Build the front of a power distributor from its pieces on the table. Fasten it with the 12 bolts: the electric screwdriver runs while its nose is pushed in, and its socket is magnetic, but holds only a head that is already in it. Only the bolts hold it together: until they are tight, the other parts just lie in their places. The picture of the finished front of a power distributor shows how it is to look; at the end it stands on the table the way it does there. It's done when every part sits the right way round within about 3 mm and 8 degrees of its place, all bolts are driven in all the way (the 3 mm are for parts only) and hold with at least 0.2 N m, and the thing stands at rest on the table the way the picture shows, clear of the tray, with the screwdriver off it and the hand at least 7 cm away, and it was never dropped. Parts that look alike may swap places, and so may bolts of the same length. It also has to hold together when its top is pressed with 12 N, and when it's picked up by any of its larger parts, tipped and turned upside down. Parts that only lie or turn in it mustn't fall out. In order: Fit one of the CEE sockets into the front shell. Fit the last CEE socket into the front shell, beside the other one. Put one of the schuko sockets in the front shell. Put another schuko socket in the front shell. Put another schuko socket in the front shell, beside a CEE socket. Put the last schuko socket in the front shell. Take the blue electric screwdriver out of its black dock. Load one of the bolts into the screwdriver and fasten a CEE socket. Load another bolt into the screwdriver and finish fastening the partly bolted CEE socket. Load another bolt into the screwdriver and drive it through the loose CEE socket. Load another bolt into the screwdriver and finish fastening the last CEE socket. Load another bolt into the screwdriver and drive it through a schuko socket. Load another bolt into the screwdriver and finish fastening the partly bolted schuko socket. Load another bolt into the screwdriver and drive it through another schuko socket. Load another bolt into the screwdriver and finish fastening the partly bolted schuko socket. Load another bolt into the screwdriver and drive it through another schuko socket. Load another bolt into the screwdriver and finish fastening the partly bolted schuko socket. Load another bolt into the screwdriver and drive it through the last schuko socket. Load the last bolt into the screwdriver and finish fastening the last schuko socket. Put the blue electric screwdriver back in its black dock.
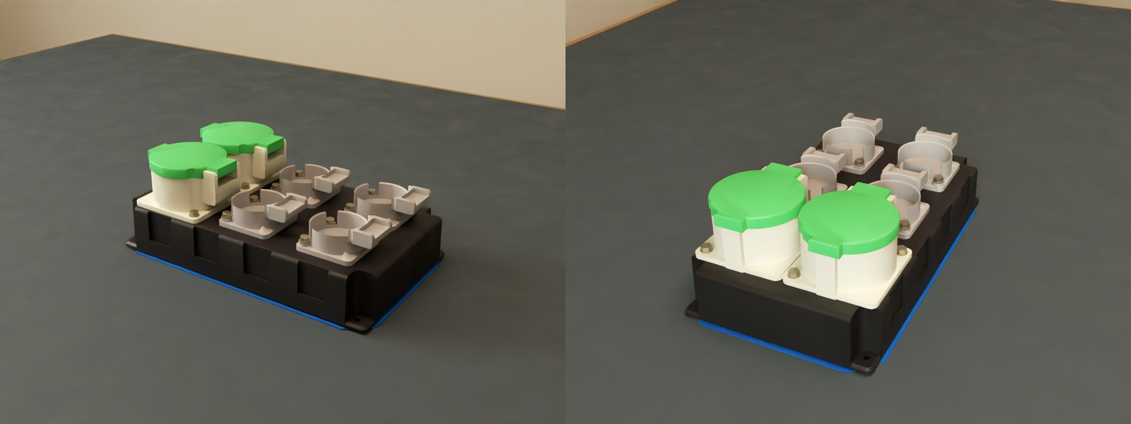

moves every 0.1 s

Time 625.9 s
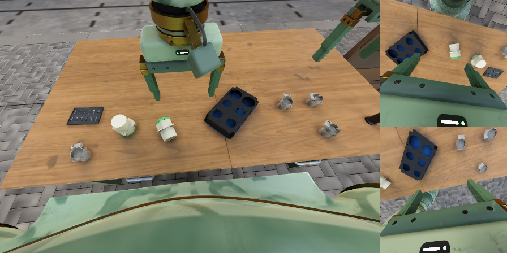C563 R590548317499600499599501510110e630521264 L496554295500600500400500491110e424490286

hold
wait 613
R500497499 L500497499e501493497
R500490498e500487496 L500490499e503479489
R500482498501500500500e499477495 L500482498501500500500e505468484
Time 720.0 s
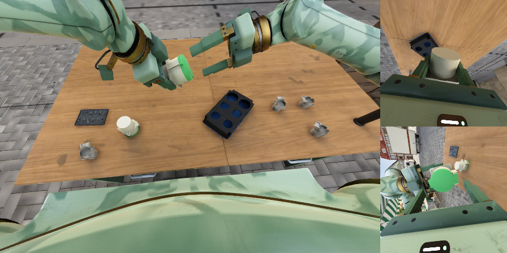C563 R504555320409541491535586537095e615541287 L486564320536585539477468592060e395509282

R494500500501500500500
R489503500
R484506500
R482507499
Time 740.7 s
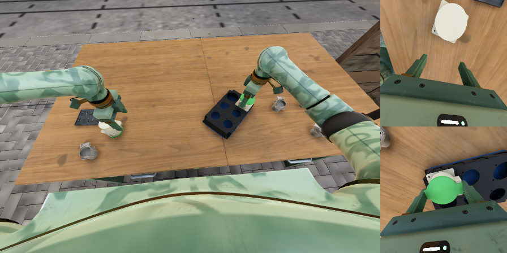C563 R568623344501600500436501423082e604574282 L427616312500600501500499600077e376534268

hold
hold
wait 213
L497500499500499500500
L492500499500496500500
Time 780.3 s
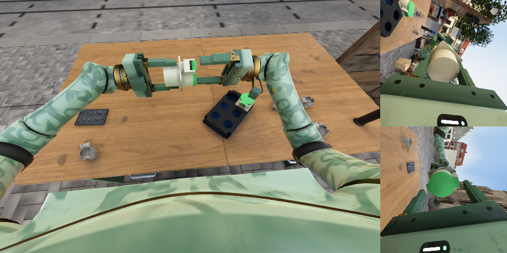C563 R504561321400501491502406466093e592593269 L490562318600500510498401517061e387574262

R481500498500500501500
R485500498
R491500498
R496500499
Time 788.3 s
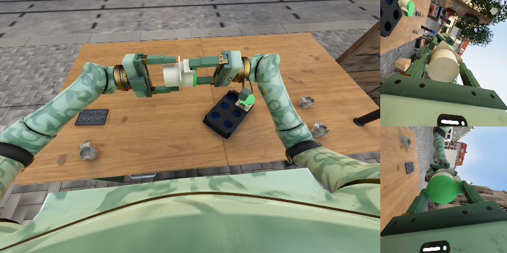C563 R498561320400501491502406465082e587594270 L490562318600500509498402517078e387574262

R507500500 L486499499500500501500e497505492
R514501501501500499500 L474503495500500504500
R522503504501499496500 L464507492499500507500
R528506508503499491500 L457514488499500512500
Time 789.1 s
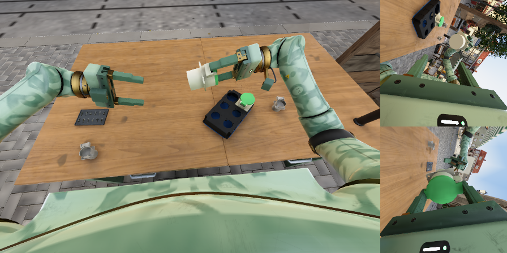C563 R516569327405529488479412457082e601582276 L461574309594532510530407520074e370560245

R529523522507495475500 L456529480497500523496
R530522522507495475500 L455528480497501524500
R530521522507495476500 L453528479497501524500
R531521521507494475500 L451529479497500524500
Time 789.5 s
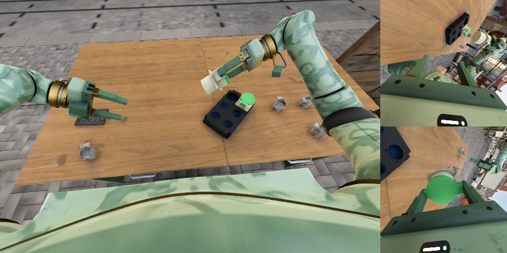C563 R528579337423562486453430445082e603570285 L442585301578562508559423524070e364548235

R530520519507494475500 L452530479497500523496
R529519521507494475500 L452530481498500523500
R528519522506493475500 L453529482498500524500
R529518522506493476500 L452528483497500524500
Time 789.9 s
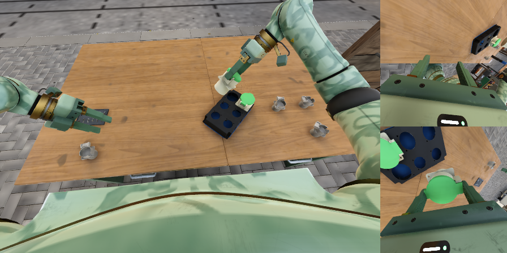C563 R540588346453587487438457435082e601561293 L422598293554584506580447526066e361540227

R529519521505493476500 L452527483497500524495
R526520518504493478500 L452525482498500524500
R523522516504494481500 L452523481498500524500
R517524512503496487500 L455524481497500522500
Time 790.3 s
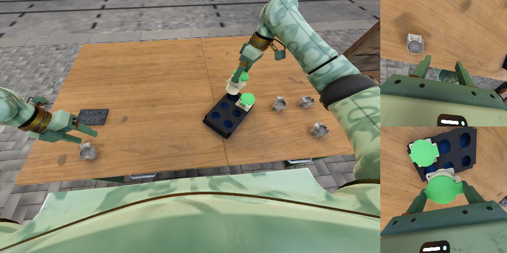C563 R552597354484598490435482426082e595558297 L402608286523597503593477528061e361535222

R511525507502497492500 L461525482498500520500
R505523503501498495500 L470528486499500515500
R500518501 L481528491499500509500
R498512500 L489523495499500505500
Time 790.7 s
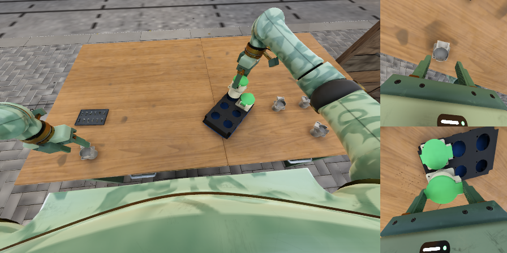C563 R555607356493599491436488424082e592562297 L389619281502600501596498528061e361535221

R499506500 L495514498
L499506499
L500502499
hold
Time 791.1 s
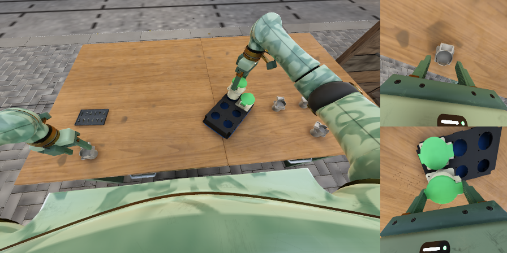C563 R555609356492599491436488424082e591563297 L388623280500600500596500528061e361537222

hold
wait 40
R500499499
R499501500
R499503500
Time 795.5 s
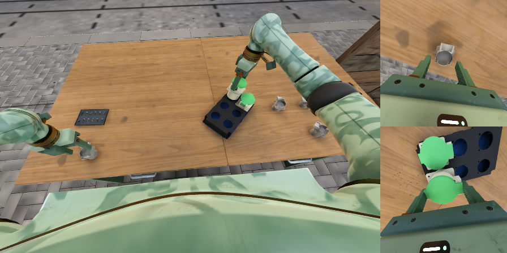C563 R555610357492599491436488424082e591563297 L388623280500600500596500528061e361537222

R499504500
R499504500
R500504500
R501503500
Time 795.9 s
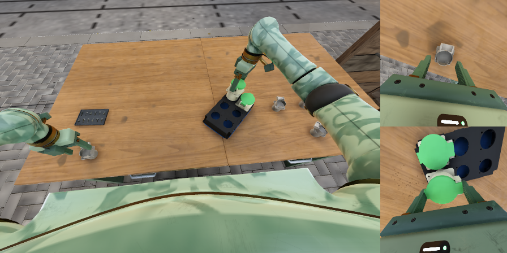C563 R555612357492599491436488424082e590564297 L388623280500600500596500528061e361537222

R501501501
R501500501
R502501501
R503502501
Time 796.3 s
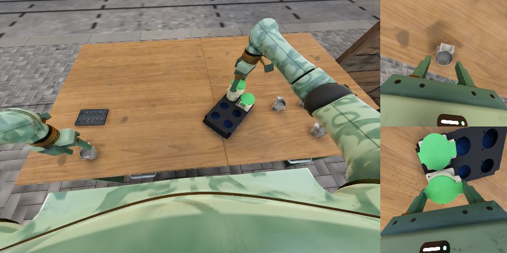C563 R555613357492599491436488424082e590565297 L388623280500600500596500528061e361537222

R502502500501500499500
R500502499503500498500
R499503498504500497500
R498503498504500496500
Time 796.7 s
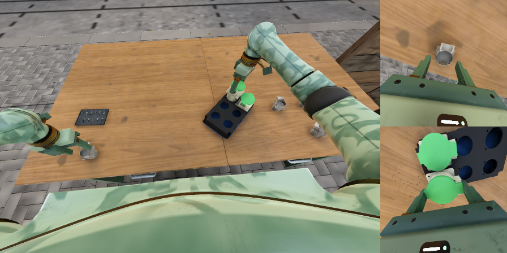C563 R555614357495600494436492424082e591566296 L388623280500600500596500528061e361537222

R498502498504500497500
R498502498504500497500
R498502498503500497500
R498503498503500498500
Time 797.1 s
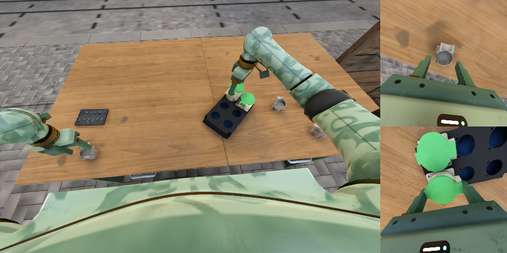C563 R554616356500600499435499424082e591568295 L388623280500600500596500528061e361537222

R498504499502500499500
R499504500
R499504500
R500505500
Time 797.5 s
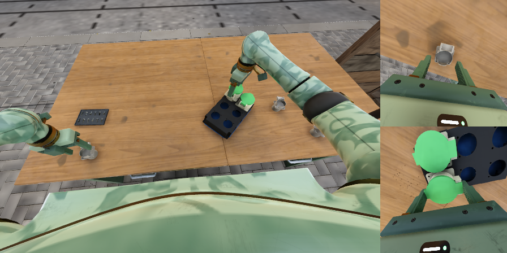C563 R554618356501600500435501424082e591569294 L388623280500600500596500528061e361537222

R500505500
R499505500
R499504500
R499504500
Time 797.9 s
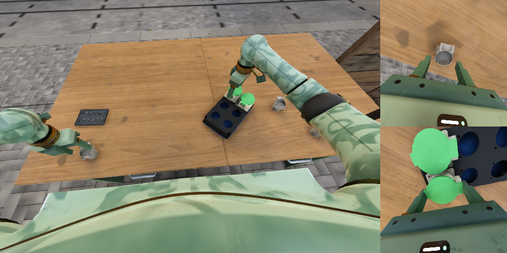C563 R554621356501600501435501424082e590570294 L388623280500600500596500528061e361537222

R499504500
R499504500
R499504500
R499504500
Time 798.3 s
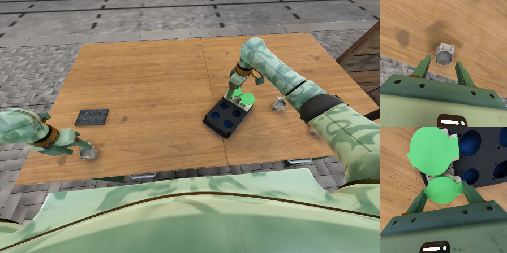C563 R554623356501600501435501424082e590571293 L388623280500600500596500528061e361537222

hold
R498501500
hold
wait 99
R499501500500500500514 L500501500
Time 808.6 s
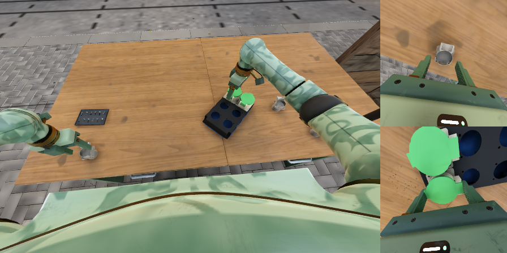C563 R554623356501600500435501424082e590571293 L388623280500600500596500528061e361537222

R499501500500500500511 L501503500
L501505499500499499500
L501506499
L501506499
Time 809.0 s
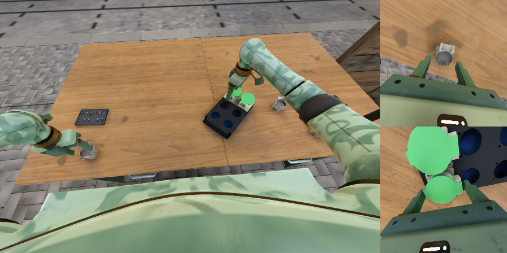C563 R554624356501600500435501424093e590571293 L388625280501600500596499529061e361538222

L500506500
R500499500 L500506500
R500497500 L500506500501500500500
R501495500 L501505500
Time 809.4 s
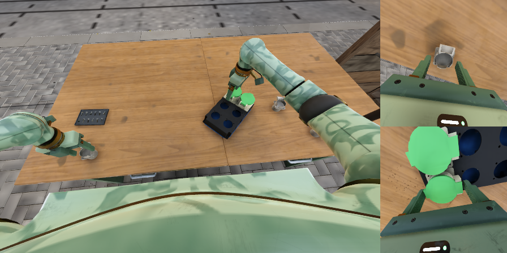C563 R554623356501600500435501424093e590571293 L388628280501600501596499529061e361540223

R501494500 L501505500
R500493500 L500505500
R500493499 L500505499
R500493499 L500504499
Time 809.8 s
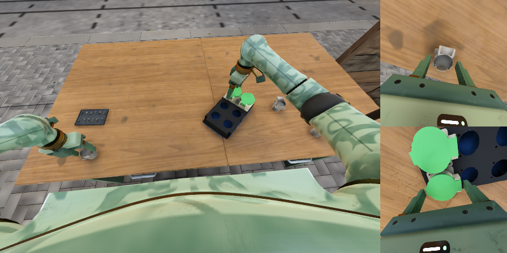C563 R554621356501600501435501424093e590570294 L388630280501600501596499529061e361541223

R501493499 L500504499
R501494500 L499504499
R501494500
R500494500 L500500500
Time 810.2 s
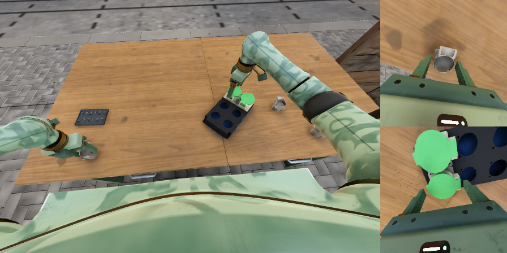C563 R554619356501600501435501424093e591569294 L388632280501600501596499529061e361542223

R500493500
R500494499
R500494499
R500495499
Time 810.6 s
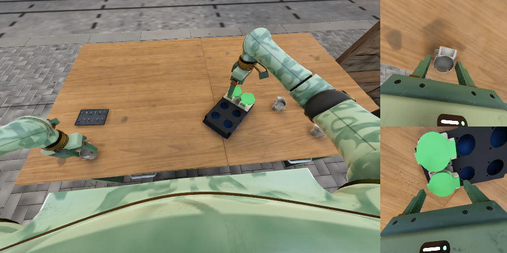C563 R554616356501600501435501424093e592568295 L388632280501600501596499529061e361542224

R500497500
hold
hold
L500500500500500500460
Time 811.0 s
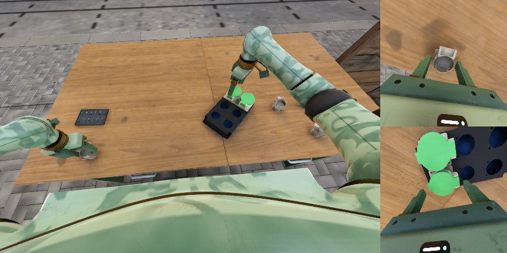C563 R554615356501600500435501424093e592567295 L388632280501600501596499529061e361542224

L500500499500500500460
L500499499500500500460
L500499499500500500490
L500500500500500500490
L500500500500500500490
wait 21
R500499499 L501498500
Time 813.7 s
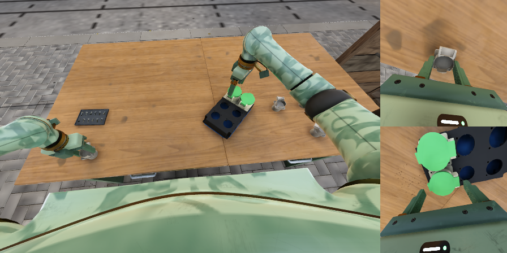C563 R554615356501600500435501424093e592567295 L388632280501600501596499529046e361542224

R500497497500502500500 L501492500
R501494494500505500500 L501483500
R503489489500508500500 L501469500
R505484484500511500500 L504458502
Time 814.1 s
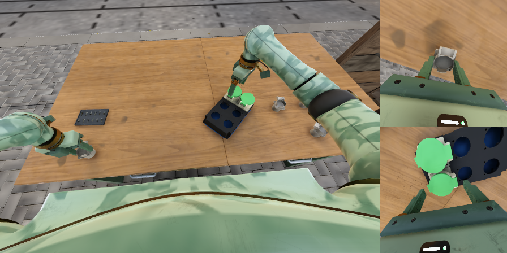C563 R554613354501600501430501428093e594566294 L389625280501600501596499529046e361538222

R507479479500515500500 L508452506
R507477476500518501500 L512452510
R507477473500519501500 L517455515
R508477472499519500500 L521457518
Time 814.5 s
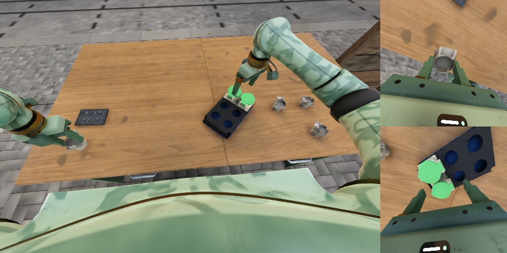C563 R557605346500600501417501444093e604561290 L392608283500600501596499529046e361534222

R509474473499520500500 L524457519
R510473474499520500500 L524457519e503515529
R510473472499519500500 L523457520
R510474472499519501500 L522457521
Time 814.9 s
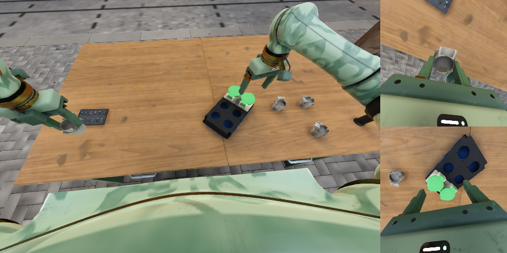C563 R561594335501600501405501469093e614552285 L402589291501600502596499529046e362540233

R509475473499519501500 L522456522
R508478475499518500500 L522456522
R507480478499516500500 L522458521
R505483483499513500500 L520464518e511476532
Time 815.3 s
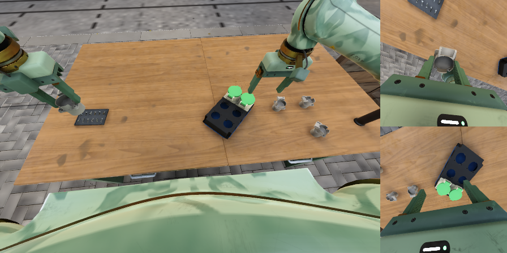C563 R565583323501600501400501498093e621543279 L412569301501600501596499529046e367538250

R503487489499509500500 L515473512
R502492493499506500500 L509483507e505482511
L504492503500500500500
hold
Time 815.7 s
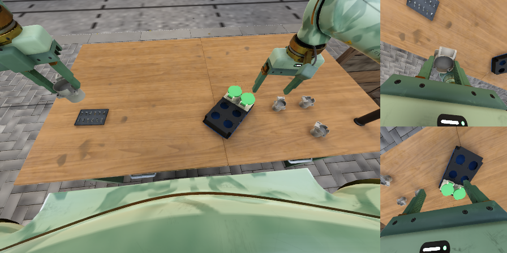C563 R566580320501600500400501508093e623540278 L416561305500600501596499530046e369530256

hold
hold
hold
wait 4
B502495500
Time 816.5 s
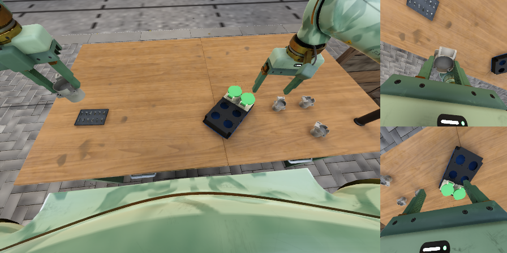C563 R566580320501600500400501508093e623540278 L416561305501600501596499529046e369530256

B505485500
B510471500
B514458500
R503501501500500501500 B517450501
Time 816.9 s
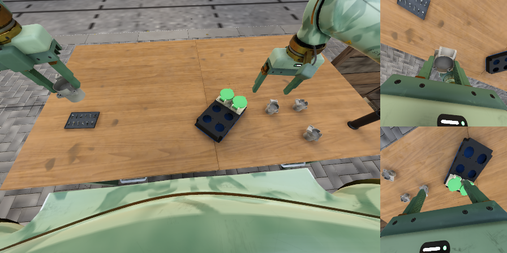C563 R566580320501600500400501508093e620540277 L416561305501600501596499529046e366531255

B519445501
B520443500
B519445500
B517451500
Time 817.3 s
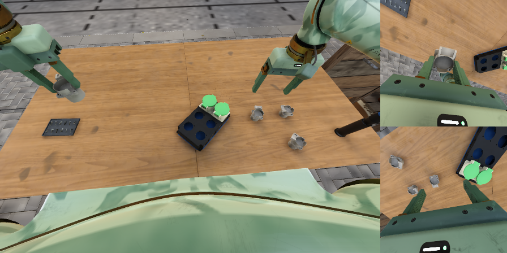C563 R565580320501600500400501508093e620540276 L416561305500600501596499529046e366530255

B514461500
B509474500
hold
hold
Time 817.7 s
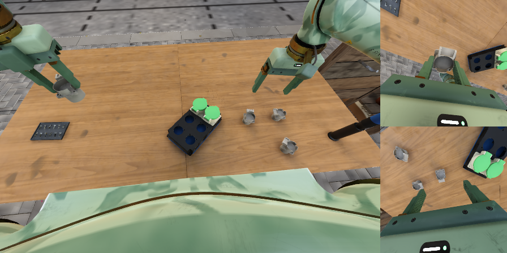C563 R565580320500600500400500508093e622540278 L416561305500600501596500529046e368530256

hold
hold
hold
hold
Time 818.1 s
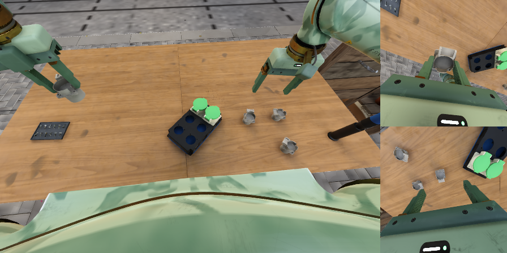C563 R565580320501600500400501508093e623540278 L416561305500600501596499529046e369530256

hold
hold
hold
hold
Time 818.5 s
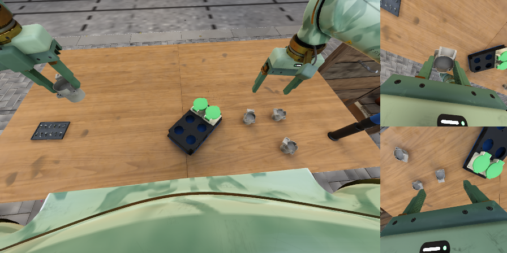C563 R566580320501600500400501508093e623540278 L416561305501600501596499529046e369530256

hold
hold
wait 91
R500500500500500500497 L502500500500499500500
R500502500 L506502500500495500500
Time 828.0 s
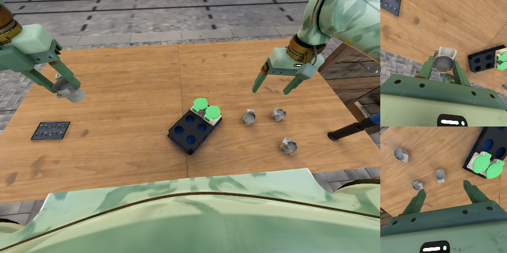C563 R566580320501600500400501508093e623540278 L416561305501600501596499530046e369530257

R501504500 L514507500500489501500
R501508501 L525513500499479501500
R502514502500500500495 L534519501499471501500
R504520502500501500500 L539523501500466502500
